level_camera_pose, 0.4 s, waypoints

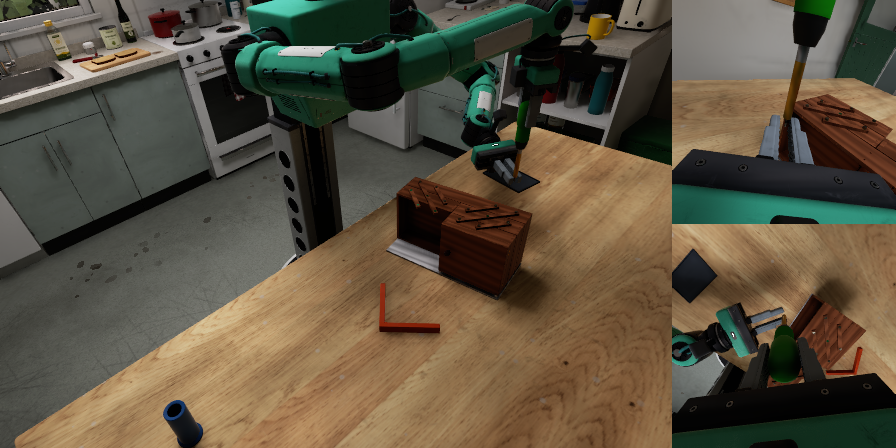R 380 431 879, 0 100 0, 5 0 -100, 34. L 379 593 888, 19 14 -97, -98 0 -19, 11. Base. Camera 1544, -6 61 79, 100 10 0
R595608470500600500505500400034 L595648472519514403402500481011 B500500500

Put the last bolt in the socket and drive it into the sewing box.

R593601470500600500505500400000 L596646482517533407402501483011
